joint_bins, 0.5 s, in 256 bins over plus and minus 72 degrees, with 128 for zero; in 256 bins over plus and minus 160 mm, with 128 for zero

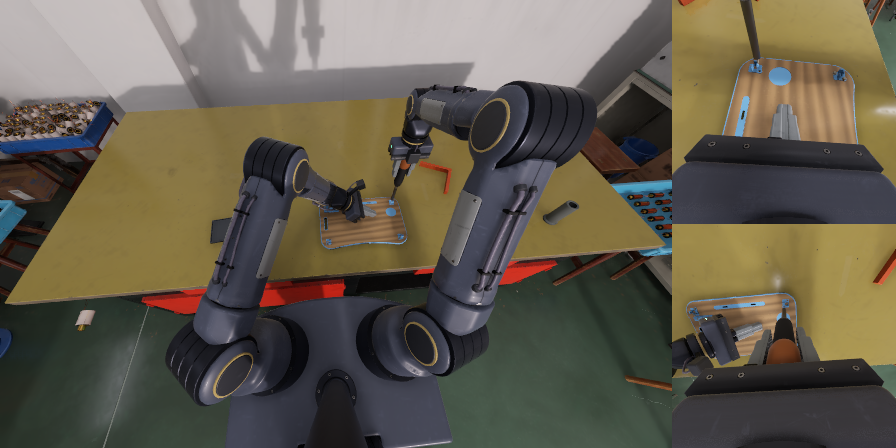R joints -14 36 -24 81 -7 64 -2, 532 -262 183, -1 0 -100, 0 -100 0, 34. L joints -34 72 -18 84 84 43 45, 484 -180 26, 0 -77 -64, -100 0 0, 0. Torso joints 480. Base. Camera 40 -7 718, 51 -4 -86, -9 -100 0

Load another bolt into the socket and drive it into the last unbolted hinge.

129 130 128 130 128 124 128 56 128 128 128 128 128 128 128 0 128 128 128 128
